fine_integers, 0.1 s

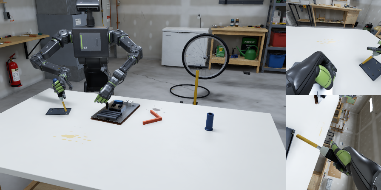R 655 -174 914, 68 -63 -38, 71 69 13, 0, tips 65 97 78, 21 30 73, 5 29 62, -11 28 58, -27 37 70. L 638 96 857, -17 -61 -77, -98 15 10, 0, tips 21 -44 80, 17 -47 124, 6 -44 74, -10 -40 66, -22 -38 60. Base. Camera 2140 333 1476, -93 4 -36, 4 100 0
65490,-17364,91446,8494,17929,-3931,0,6481,9662,7768,2101,3024,7260,532,2851,6190,-1087,2777,5751,-2727,3743,7009,63802,9570,85728,16731,-18777,4902,0,2145,-4409,8043,1735,-4698,12406,611,-4353,7430,-1028,-4009,6559,-2219,-3849,5955,0,0,0

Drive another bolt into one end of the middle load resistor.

64795,-19273,90311,9854,17962,-2711,50,6407,9576,7956,2110,2961,6861,545,3068,5890,-1091,2982,5438,-2745,3874,6806,63796,9552,85746,16744,-18786,4889,0,2151,-4410,8032,1688,-4688,12398,616,-4344,7495,-1029,-4005,6548,-2218,-3844,5955,-3,-8,-3
